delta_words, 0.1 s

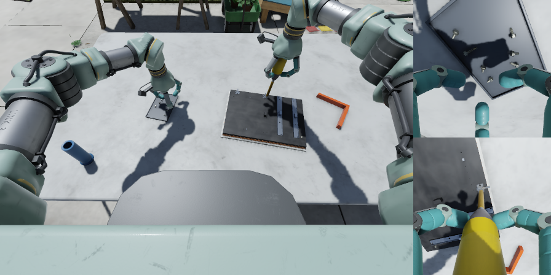R 263 459 556, 0 100 0, 83 0 55, 28, tips 0 -24 132, 18 11 132, -17 11 132. L -156 570 531, 8 99 7, -96 5 28, 43, tips 0 30 133, 26 -15 133, -26 -15 133. Base. Head 0 59. Camera 1363, 0 86 52, 100 0 0

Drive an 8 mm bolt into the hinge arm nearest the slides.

R left 2 down 1 away 1 close 15t501520486i474482473m522487482 L right 0 open 1t500500500i500500500m500500500 B500500500
